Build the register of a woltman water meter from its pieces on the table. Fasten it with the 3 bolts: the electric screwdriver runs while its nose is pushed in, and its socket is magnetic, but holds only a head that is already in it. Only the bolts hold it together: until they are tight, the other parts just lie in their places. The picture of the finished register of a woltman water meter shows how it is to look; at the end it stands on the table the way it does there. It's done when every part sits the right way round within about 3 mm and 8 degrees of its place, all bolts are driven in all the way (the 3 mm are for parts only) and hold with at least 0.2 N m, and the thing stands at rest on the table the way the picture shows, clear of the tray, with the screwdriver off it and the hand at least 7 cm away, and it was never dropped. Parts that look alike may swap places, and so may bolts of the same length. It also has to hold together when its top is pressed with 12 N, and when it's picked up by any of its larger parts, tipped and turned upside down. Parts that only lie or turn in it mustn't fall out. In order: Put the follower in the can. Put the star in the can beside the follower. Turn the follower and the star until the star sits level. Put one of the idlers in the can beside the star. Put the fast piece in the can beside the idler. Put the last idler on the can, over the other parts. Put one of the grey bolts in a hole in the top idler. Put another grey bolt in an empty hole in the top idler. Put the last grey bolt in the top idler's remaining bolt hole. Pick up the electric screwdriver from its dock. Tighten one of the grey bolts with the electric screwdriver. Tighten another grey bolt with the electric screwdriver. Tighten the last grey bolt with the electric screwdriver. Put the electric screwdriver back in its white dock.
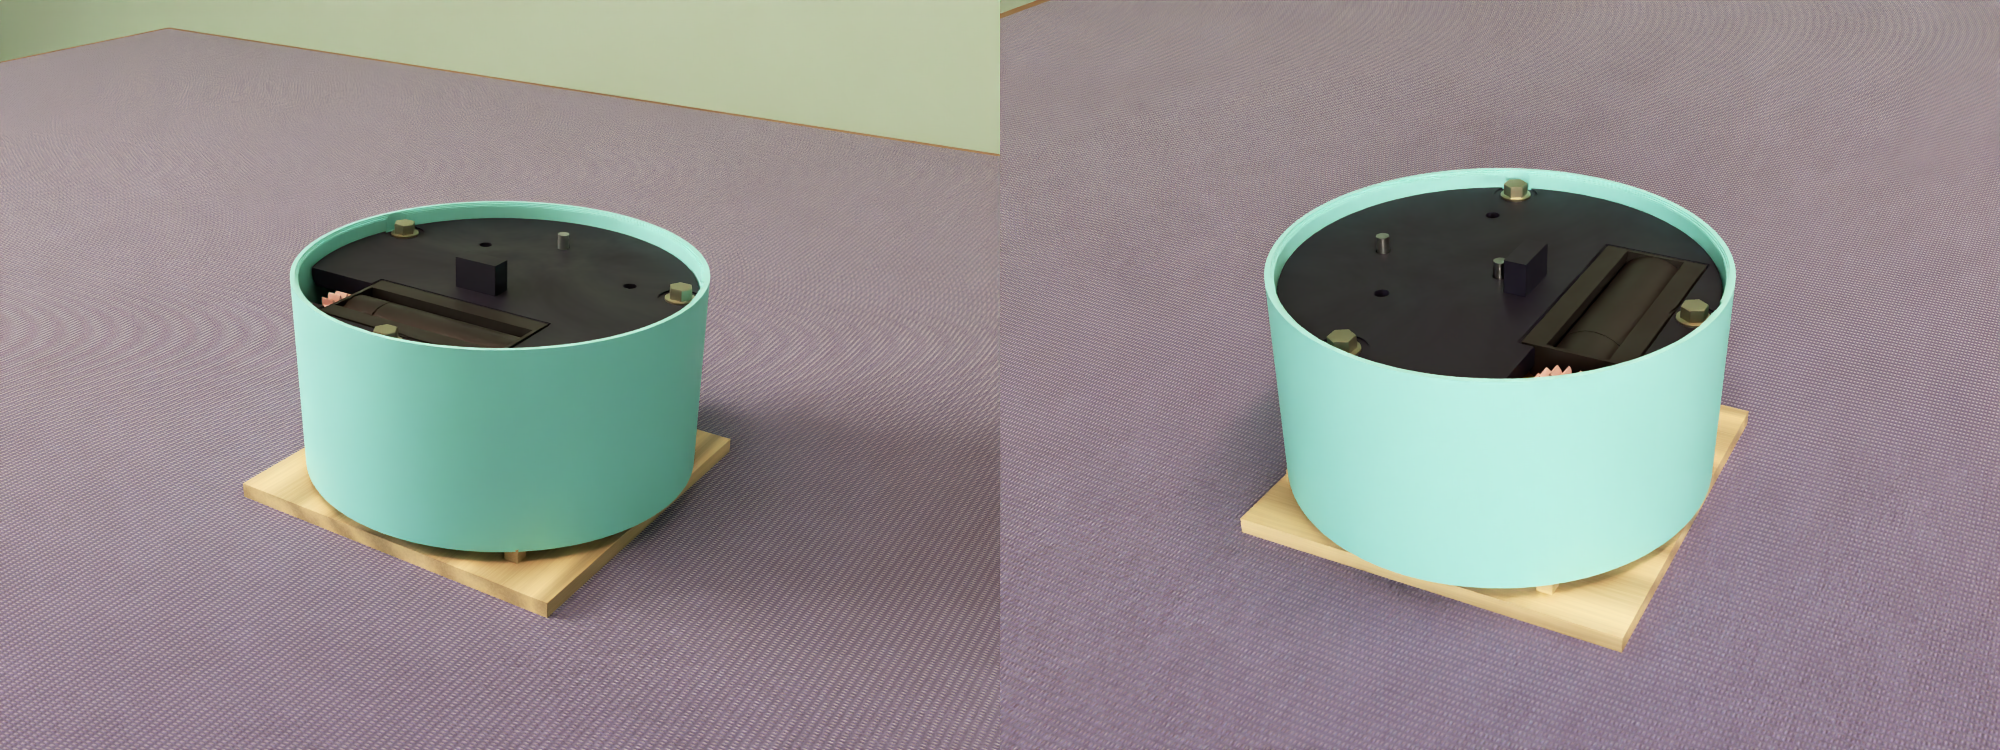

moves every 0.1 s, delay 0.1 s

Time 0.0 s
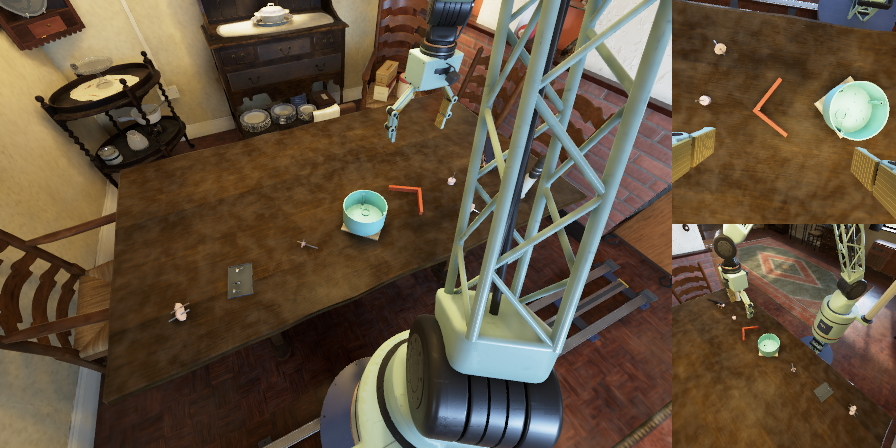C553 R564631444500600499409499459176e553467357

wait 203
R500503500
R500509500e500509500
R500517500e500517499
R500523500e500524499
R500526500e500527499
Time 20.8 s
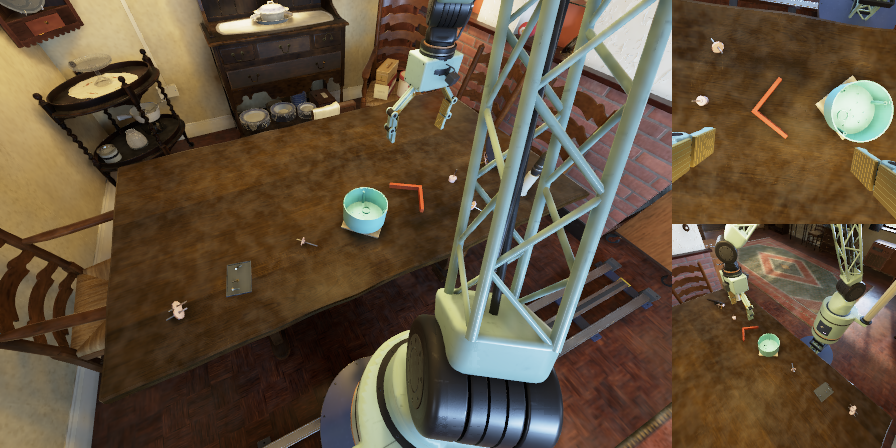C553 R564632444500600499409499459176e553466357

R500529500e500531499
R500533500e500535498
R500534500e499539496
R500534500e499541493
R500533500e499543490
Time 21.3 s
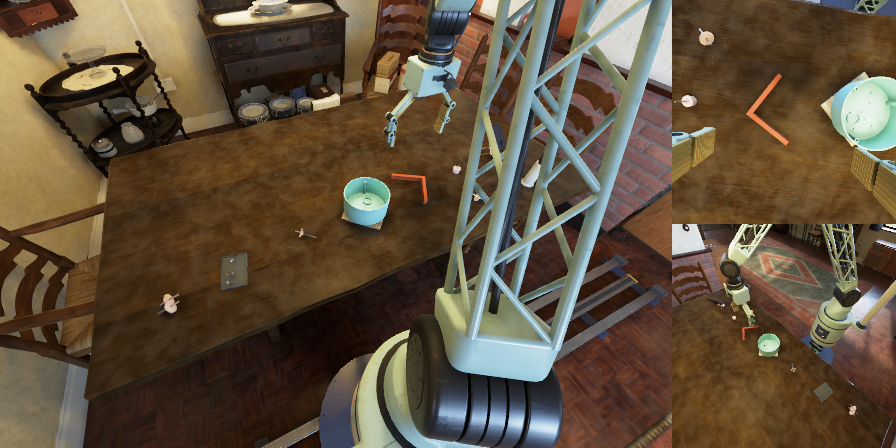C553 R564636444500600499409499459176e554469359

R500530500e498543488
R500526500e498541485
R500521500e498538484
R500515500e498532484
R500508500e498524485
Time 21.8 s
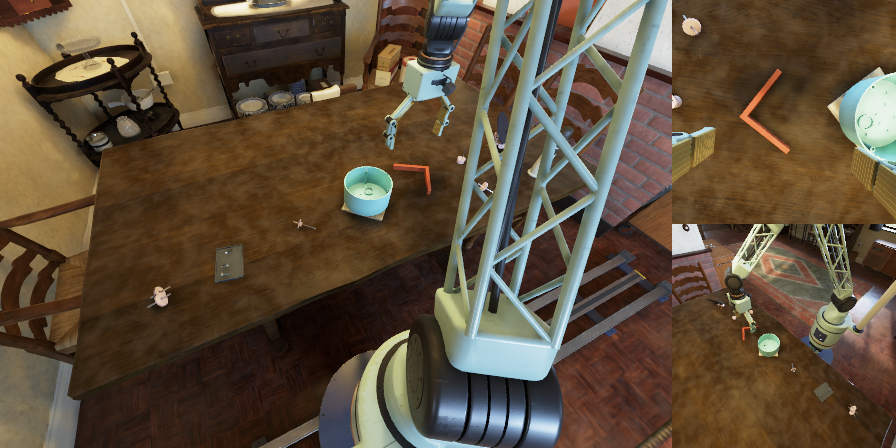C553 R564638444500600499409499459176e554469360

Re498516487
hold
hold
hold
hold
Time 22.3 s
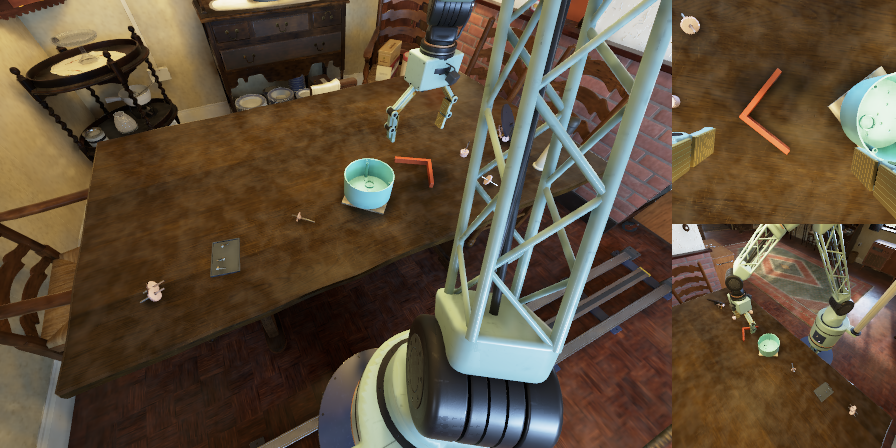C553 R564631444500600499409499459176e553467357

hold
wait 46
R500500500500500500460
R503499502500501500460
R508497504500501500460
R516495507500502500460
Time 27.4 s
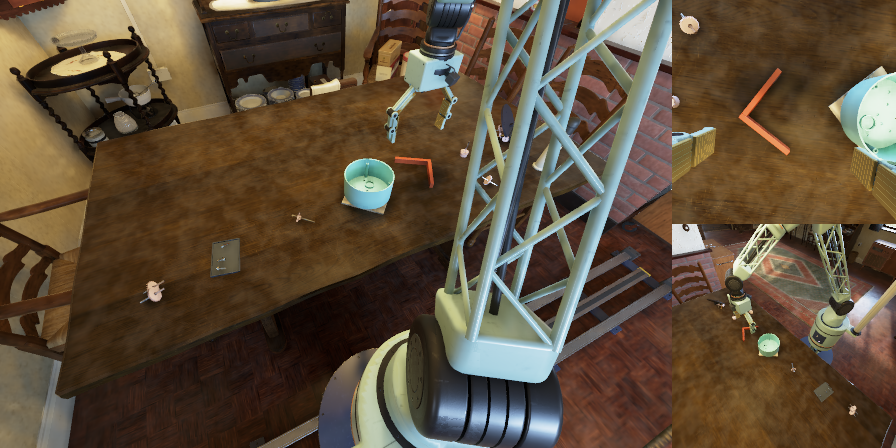C553 R564632444500600499409499459175e554468357

R524494509500504500460
R532493512501506500460
R538492514501507500460
R544492515500507500460
R547494518500507499460
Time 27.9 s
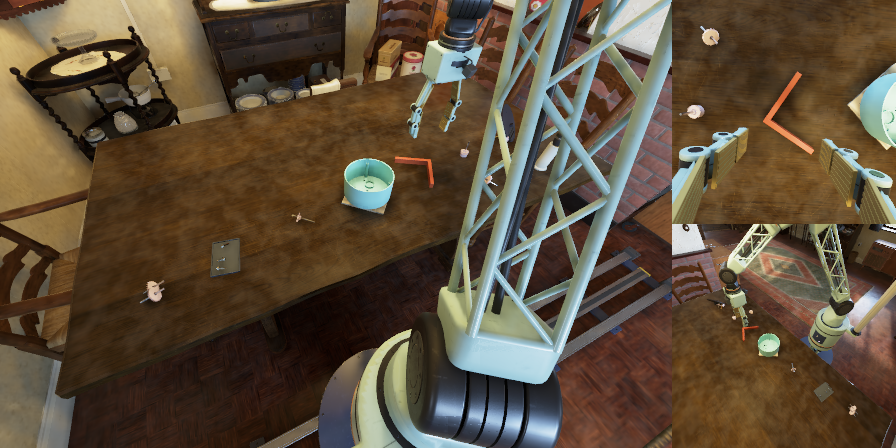C553 R578628449499600500406499467096e561470359

R549498519501507499460
R550500518501507499473
R550503517500507499500
R548506517500507498500
R542511515500506498500
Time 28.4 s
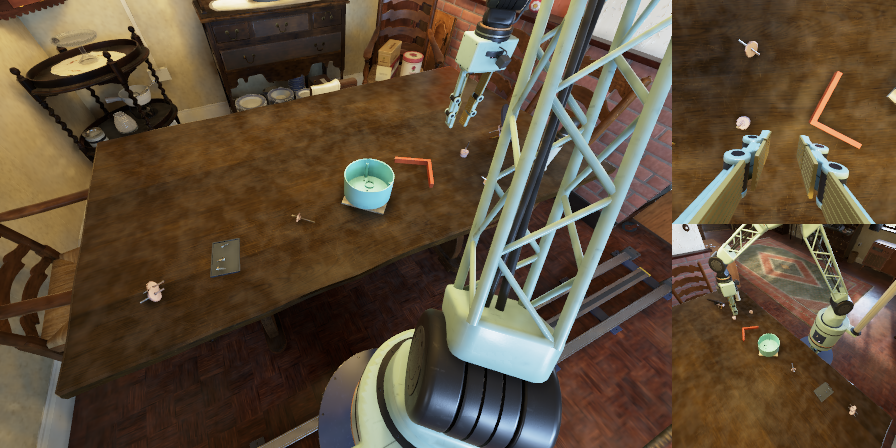C553 R604627459498600499402498480040e575478365

R536516512501505498500
R527520508501504498500
R520522505501503499500
R511521503
R506520501
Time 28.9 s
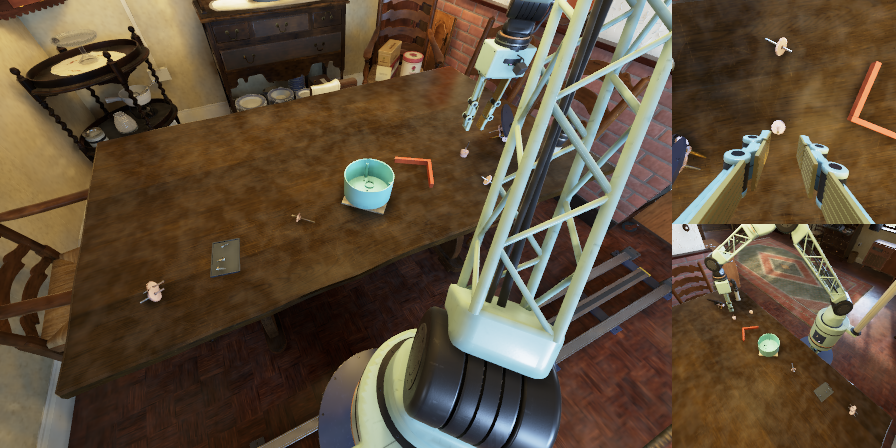C553 R621635465498600498401498489040e586488373

R502514501501500498500
R501509501
R500505500
hold
hold
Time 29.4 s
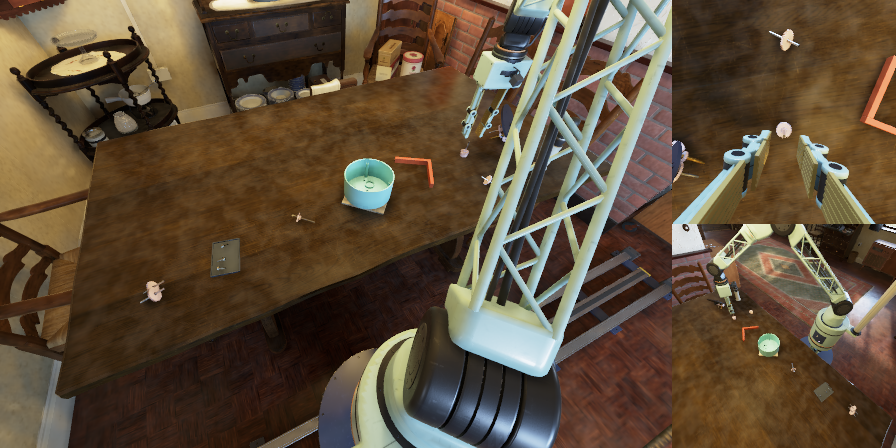C553 R623642465499600499401499489040e587491375

hold
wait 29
R500502500
R499506501
R499510502
R499514502
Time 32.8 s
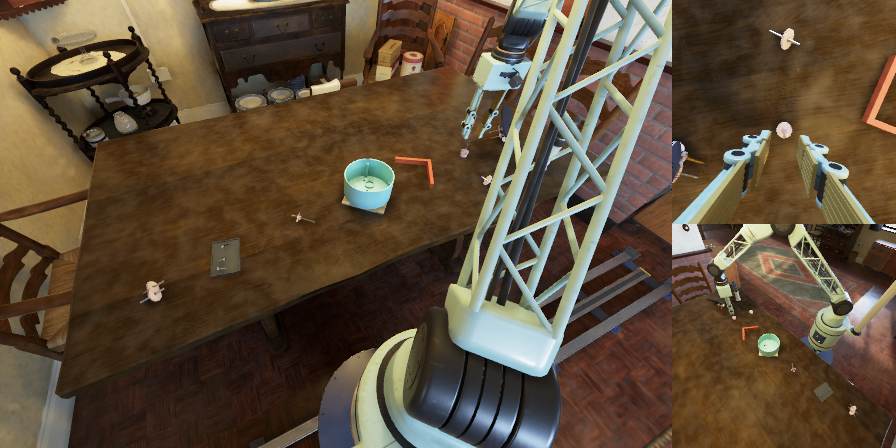C553 R623643465499600499401499489040e587491375

R499515502
R499515502
R500513502
R500511501
R500507500
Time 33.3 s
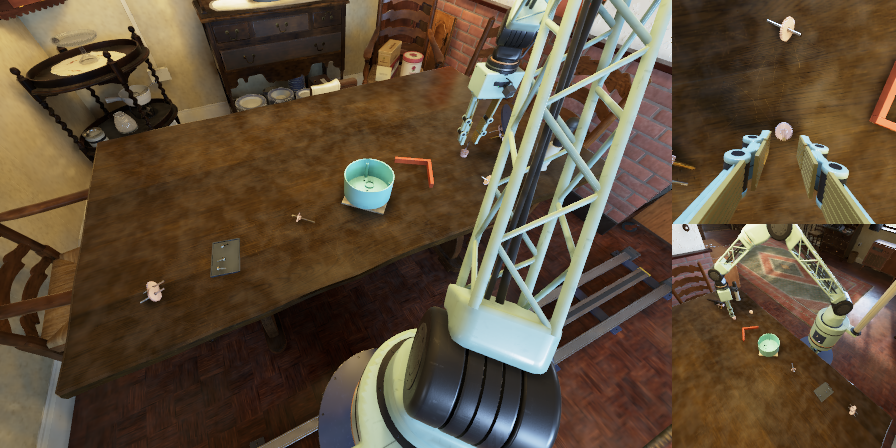C553 R622650466499600499401499489040e588496379

R500504499
R500502500
R500501500
R500500500500500500460
hold
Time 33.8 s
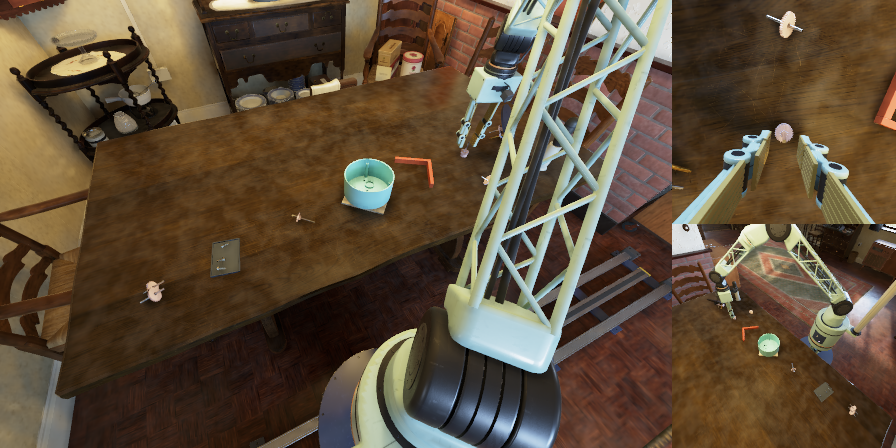C553 R622653466499600499401499489040e588497380

hold
hold
hold
hold
hold
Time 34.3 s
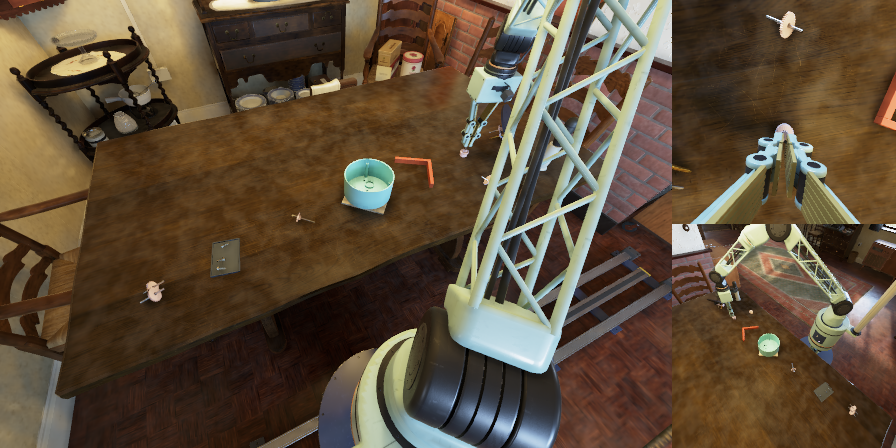C553 R622653466499600499401499489004e588497380

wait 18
R500498500
R499495500
R498491500
R497486498
R492481496500499500500
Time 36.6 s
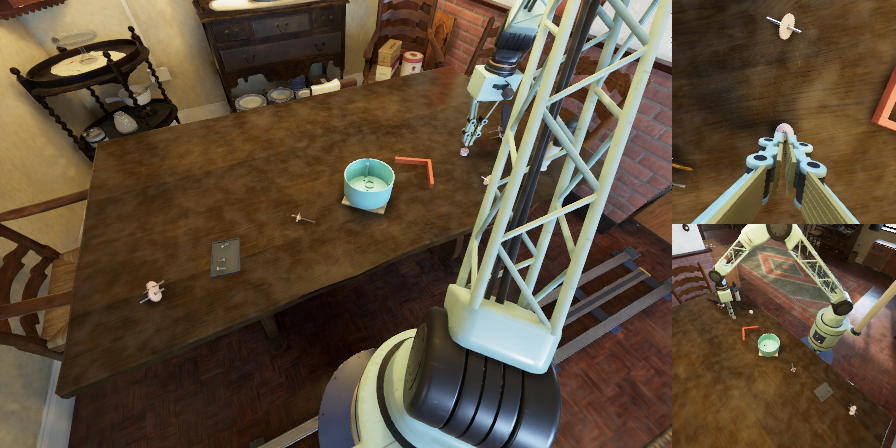C553 R622651466499600499401499489003e588495379

R485477493500498500500
R476475490499497500500
R469475487499497500500
R463477483499496501500
R457479479499495501500
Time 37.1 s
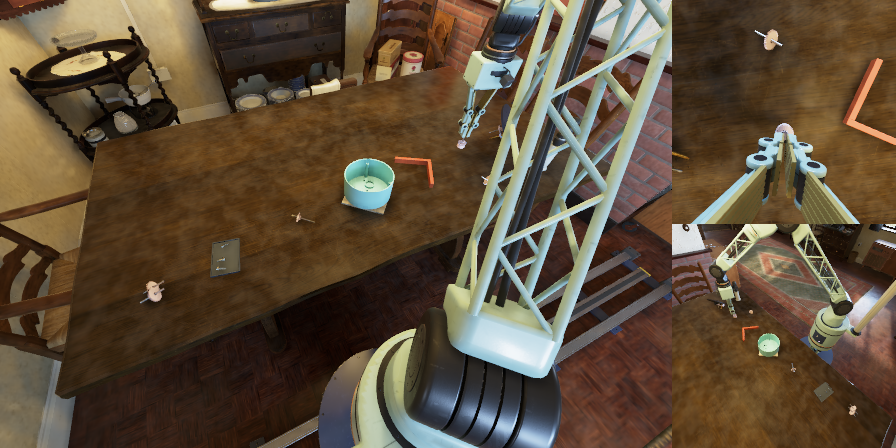C553 R613639462500600500401500485003e580485371

R454481477498494501500
R453484476498494501500
R454486476498494501500
R453487477499494502500
R452489477499493502500
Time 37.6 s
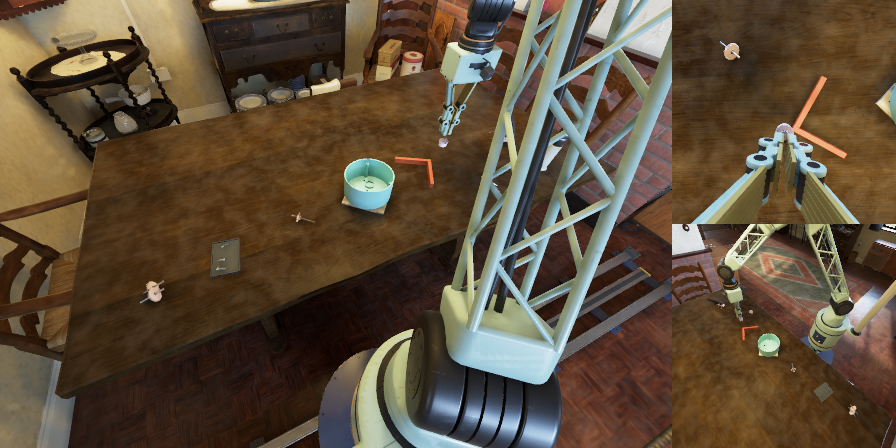C553 R589630450501600500403501475003e566471360

R452492477498493502500
R451493478498493501500
R450494478499493501500
R450495477499492502500
R451497477499492502500
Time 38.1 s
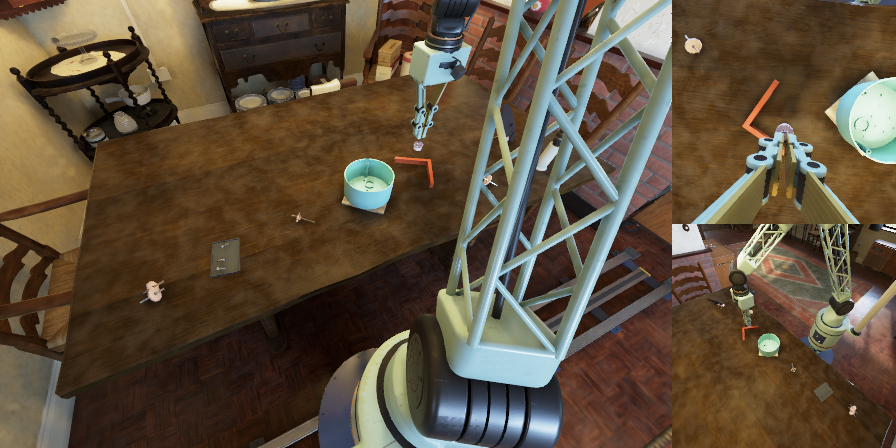C553 R563625438502600501407502463003e552462349

R451499477498492502500
R451500478498491502500
R456504480498491502500
R461509481498493502500
R469514484498494502500
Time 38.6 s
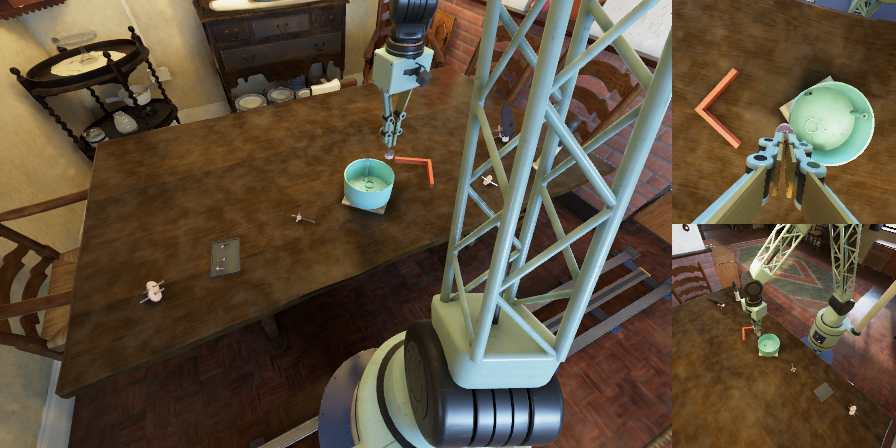C553 R540625427502600500413501450003e539457341

R477518488499495502500
R486520493
R493520496499499502500
R498515499
R500510499
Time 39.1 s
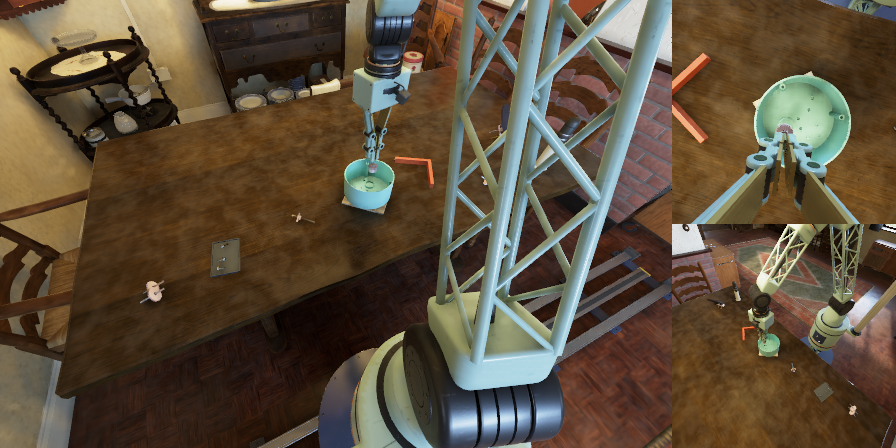C553 R527634420500600499418499443003e534459344

R501505499
hold
hold
hold
hold
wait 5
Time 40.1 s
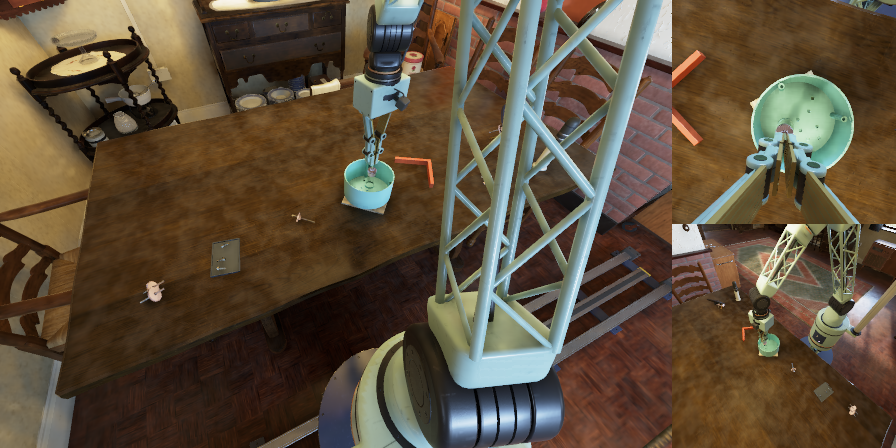C553 R527637420499600498418499443003e534460346

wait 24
R500500500501500500500
R499502500501499500500
R498505499501498499500
R497512499501498499500
R498516499
R500517499501499500500
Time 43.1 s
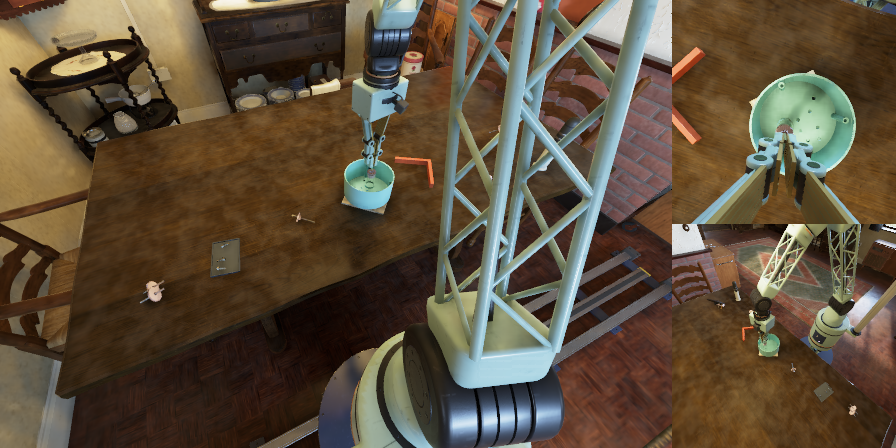C553 R526639420500600500419500441003e533461347

R500514499
R500509499
R500505500
hold
hold
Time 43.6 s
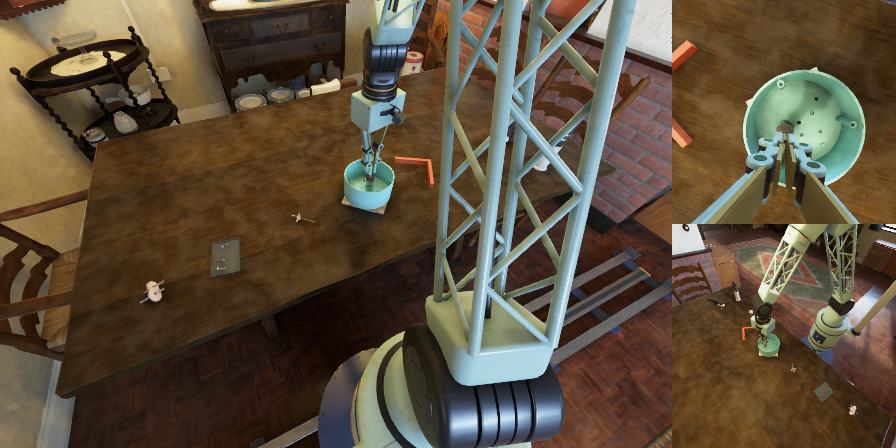C553 R526646419500600500420501441003e533464351

hold
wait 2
R500501500
R500503500
R500505500
R500505500
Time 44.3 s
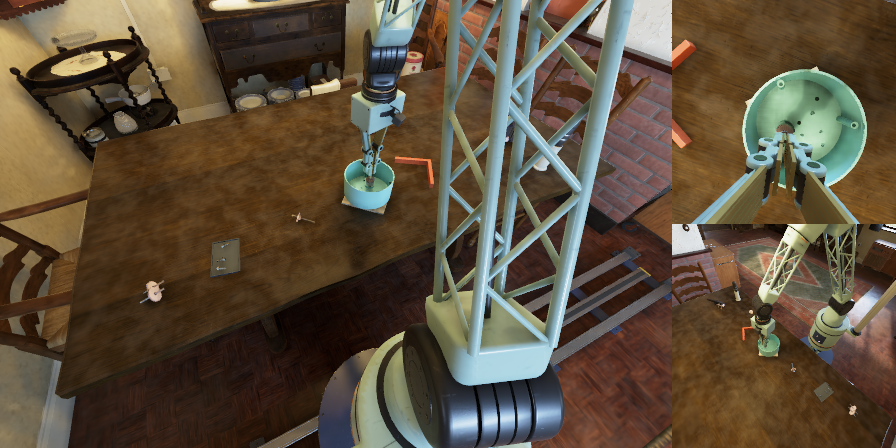C553 R526647419500600500420500441003e533464352

R500505500
R500505500
R500505500
R501505500
R500500500
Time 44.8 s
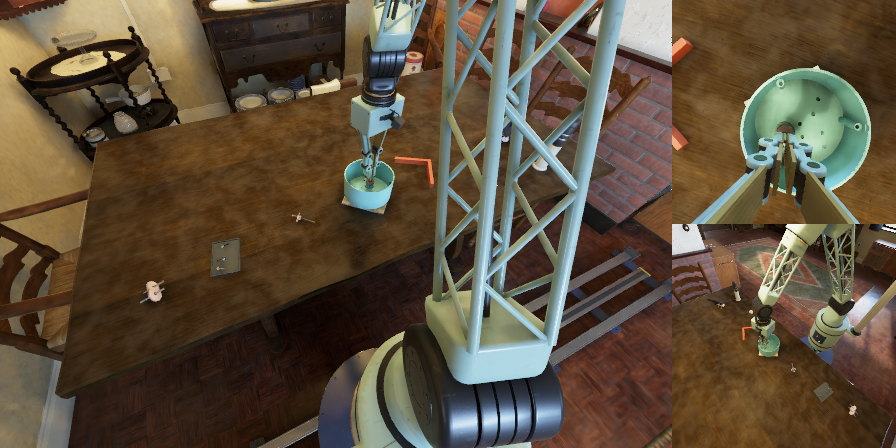C553 R526649419500600500419501441003e533465354

hold
hold
hold
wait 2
R500500500500500500514
R500500500500500500510
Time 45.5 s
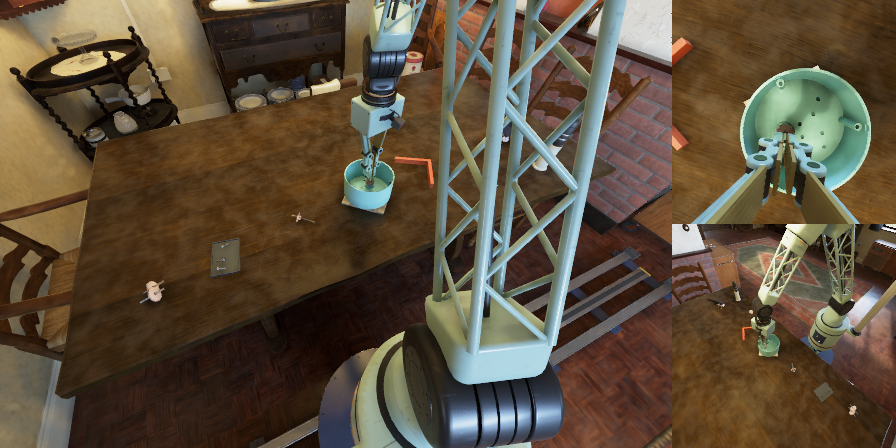C553 R526649419500600500420501441003e533465354

hold
hold
hold
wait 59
R500498500
R500495500
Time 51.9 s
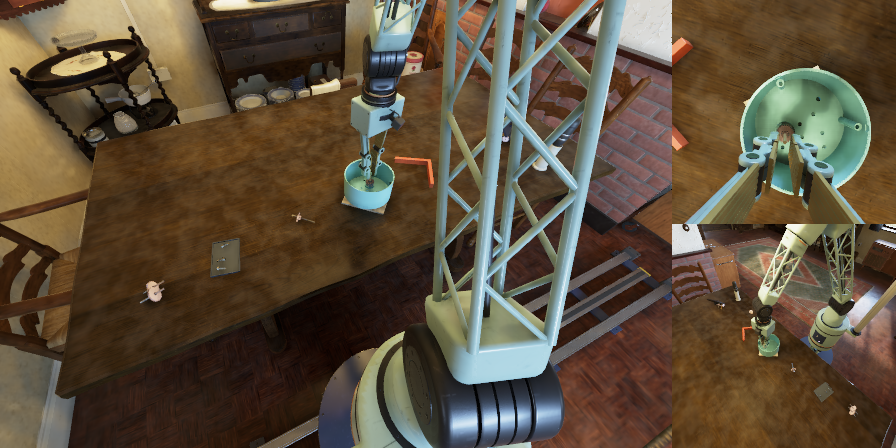C553 R526649419500600500420501441016e533465354

R500491501
R500488501
R500481501
R499475499
R495472496500498500500
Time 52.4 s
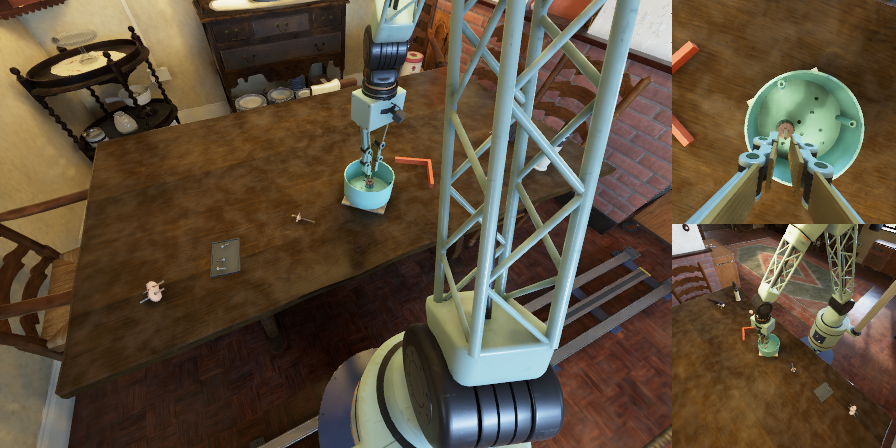C553 R526643419500600501420501441016e533463349

R489474492499496500530
R481478488499493499500
R473483484499491499500
R464489480499488498500
R459494476498486498500
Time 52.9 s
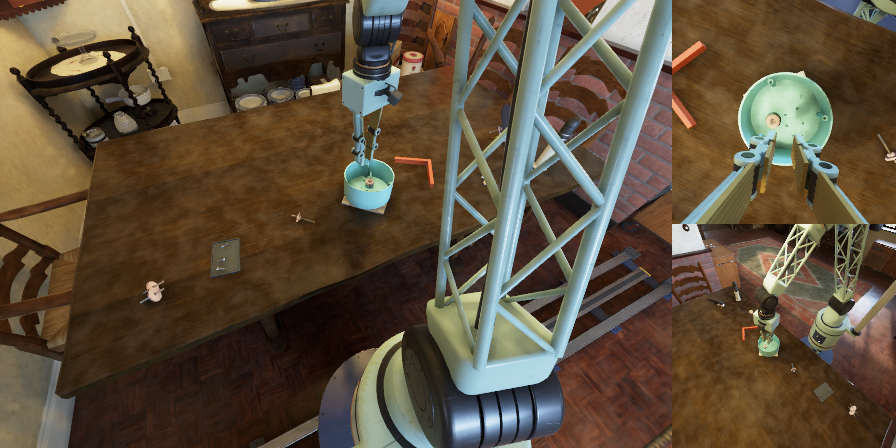C553 R519630414501600501426502433031e530456337

R455499473498485499500
R454503470498484499500
R453506470497484499500
R452508471496484499500
R454511471496484499500
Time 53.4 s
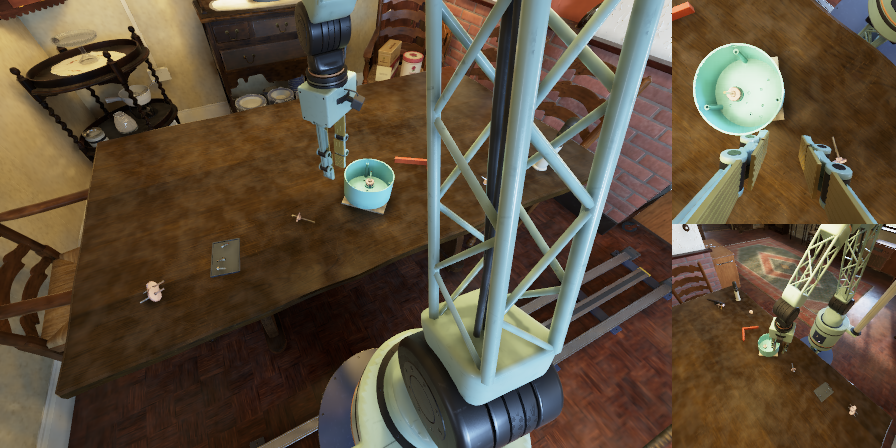C553 R495630400507600500447504415046e517454330

R457515470496484499500
R463519474496486500500
R468521479497488500500
R477522484497491500500
R485523488498494501500
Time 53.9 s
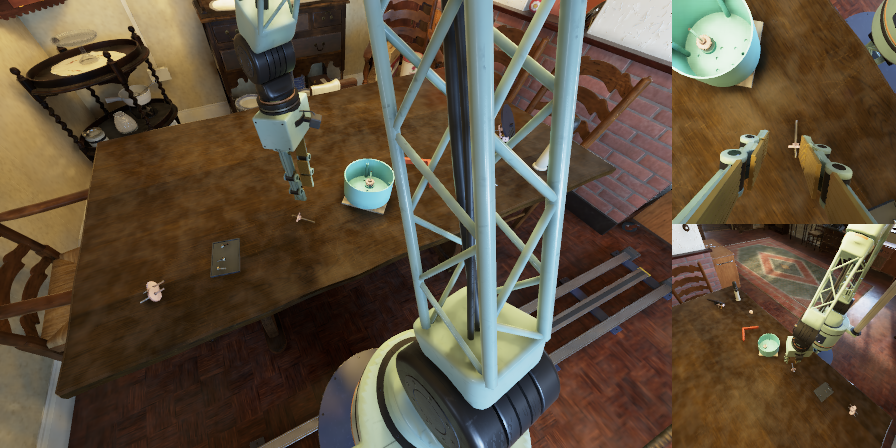C553 R474638386512599498472502404046e500457329

R494522494498497502500
R499520497
R501514500499500501500
R501508500
hold
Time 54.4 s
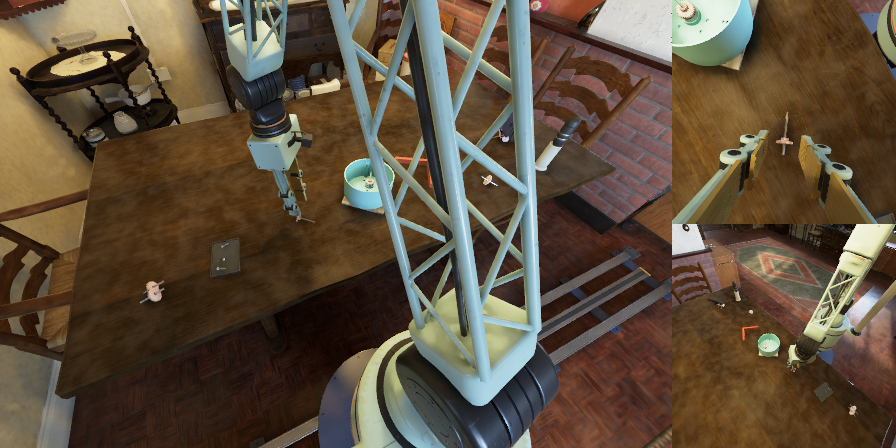C553 R470648383512599496478499402046e493463335

R501501500
hold
hold
hold
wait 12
R500502499
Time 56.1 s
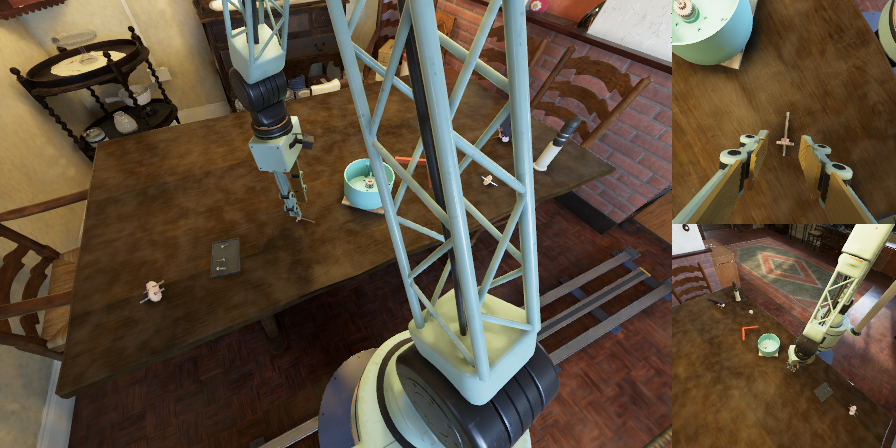C553 R471649383512599496478499402046e493463336

R500506499500499500500
R500511499
R501515499500499500500
R501516499
R501514499501499501500
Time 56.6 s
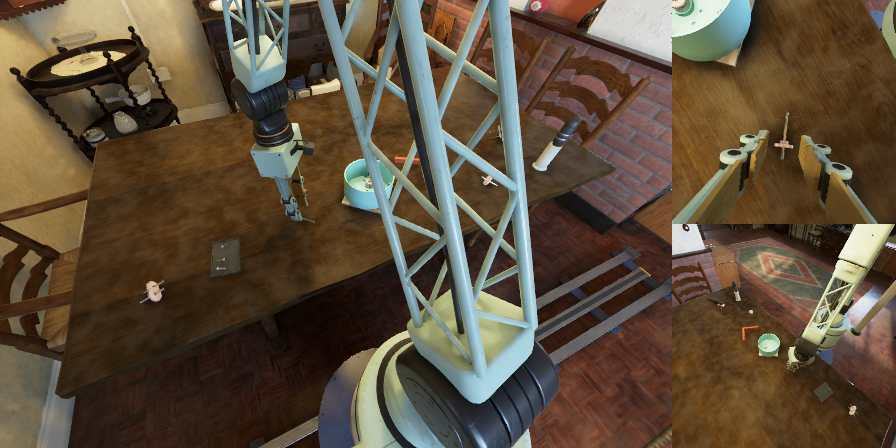C553 R471654382512599496479499402046e491465339

R501511499
R502509499
R501508500500500500500
R501505500
hold
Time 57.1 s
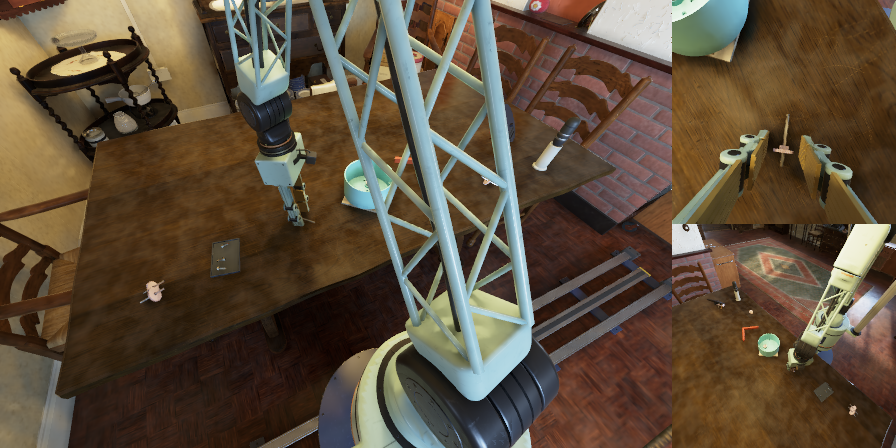C553 R472660382512599497480499402046e489468342

hold
R500500500500500500460
R500500500500500500460
R500500500500500500460
R500500500500500500462
hold
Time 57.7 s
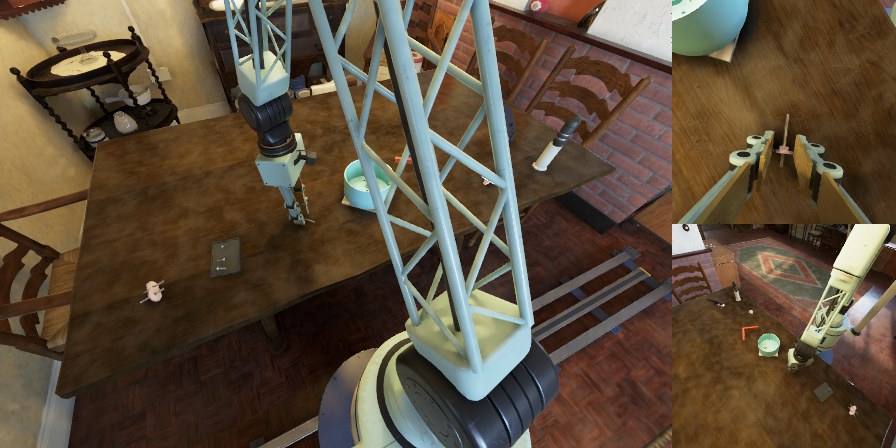C553 R472660382512599497480499402029e489468343

hold
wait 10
R500499500
R500496500
R500492500
R500484500
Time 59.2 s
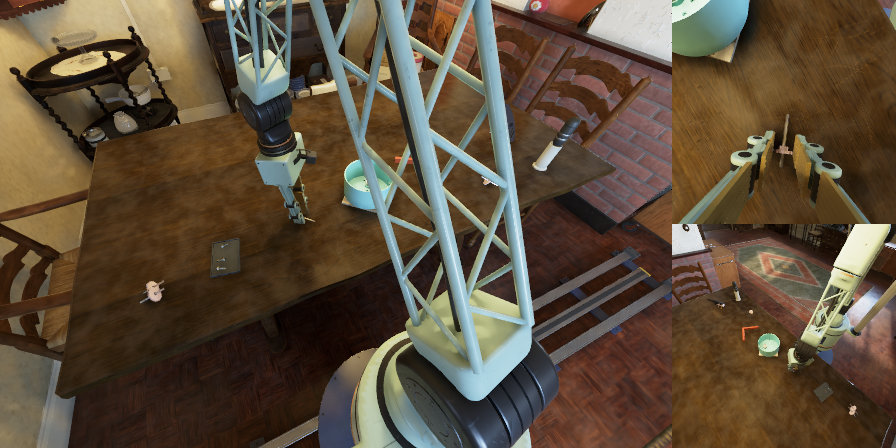C553 R472659382511599497480499402029e489468342

R500476499
R500468500
R501462501
R501458501
R499459500
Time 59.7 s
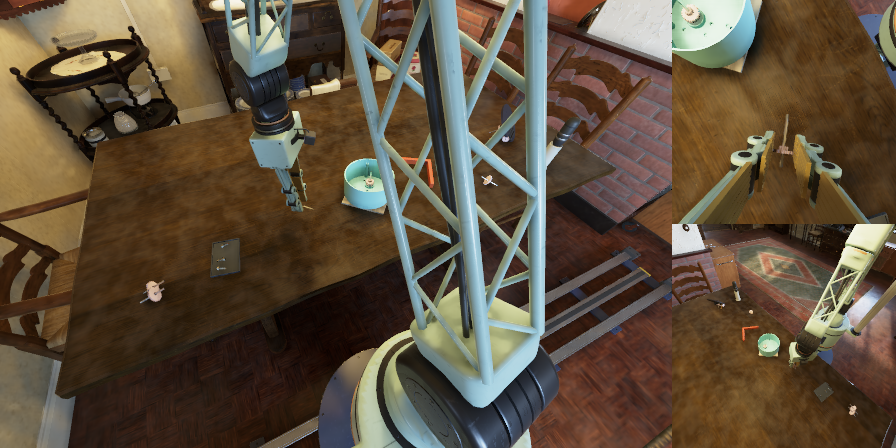C553 R472643382511599498480500402029e496460332

R499468500
R500479501
R500491502
R500498501
hold
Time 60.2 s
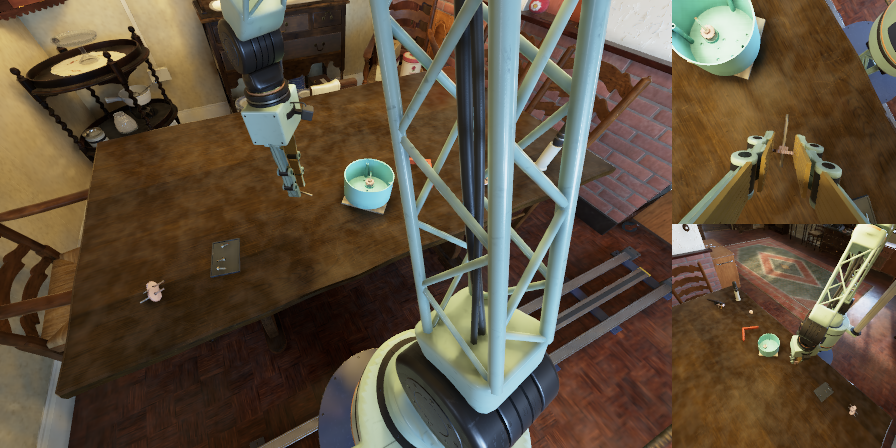C553 R471630382511599497480499402029e502454323

hold
hold
hold
B500493500
B500482500
B500469499
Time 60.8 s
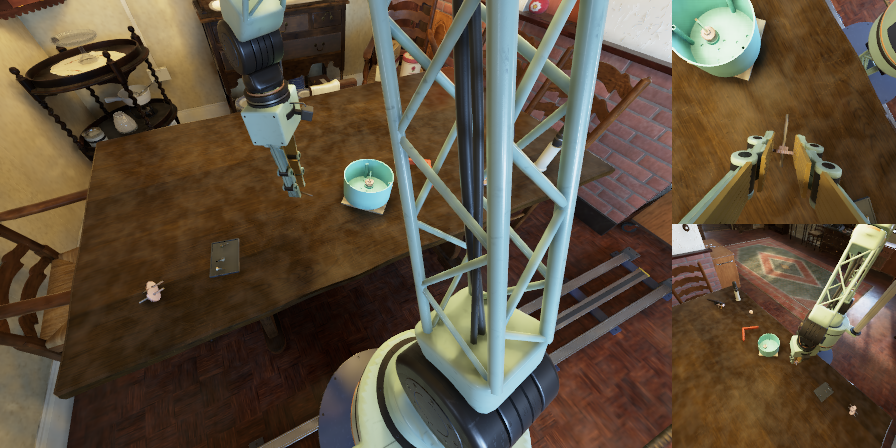C553 R472631382512599497480500402029e502454323

B500457499
B500448499
B500443499
B500440499
B500440499
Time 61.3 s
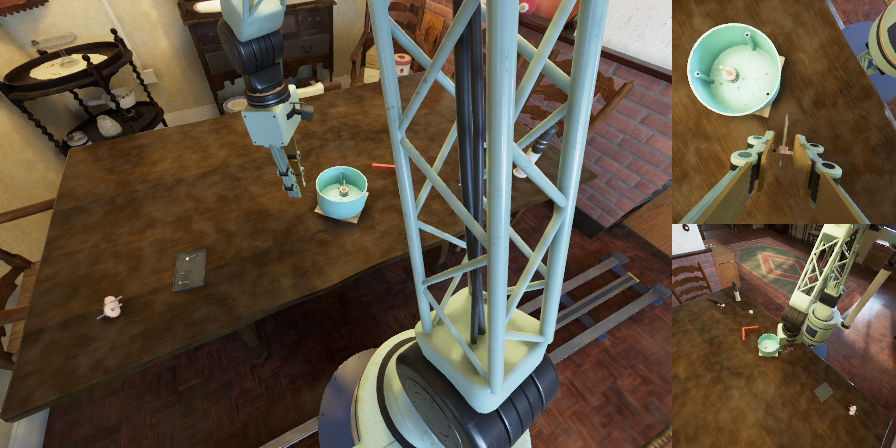C553 R472631382511599497480499402029e499454322

B500444499
B501452499
B501461499
B500471499
B500483500
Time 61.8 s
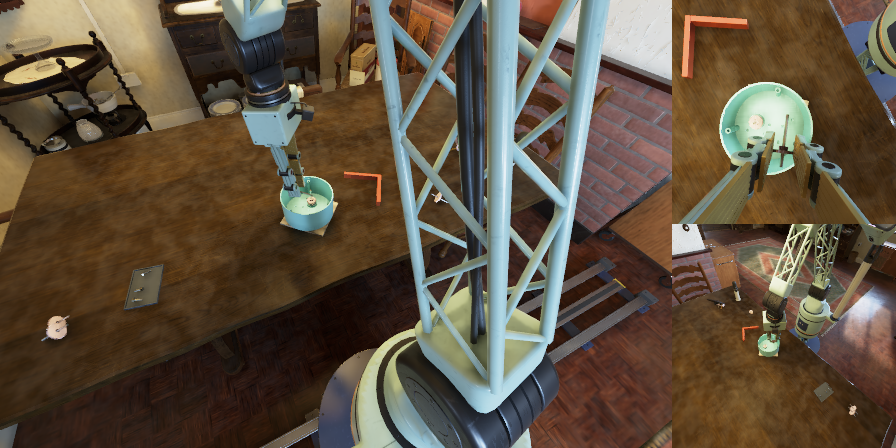C553 R472631382511599496480499402029e501454322

hold
hold
hold
hold
hold
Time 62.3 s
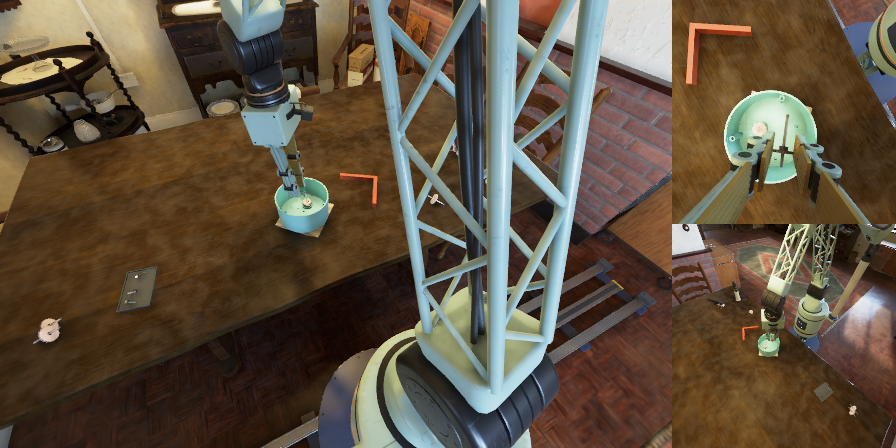C553 R472631382512599497480499402029e502454323

hold
hold
hold
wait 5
R497500499500498499500
R493499497501495498500
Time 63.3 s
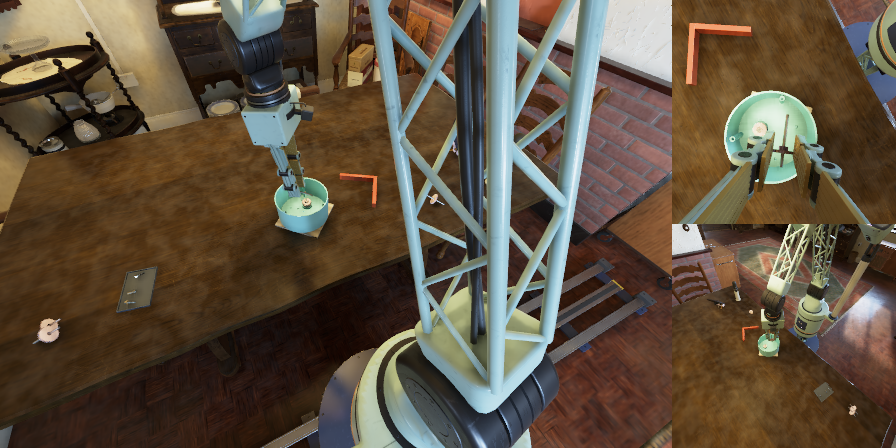C553 R472631382511599497480499402029e502454323

R486499494502491495500
R481498490503487492500
R475497487504483490500
R473495485505480488500
R471496484505478488500
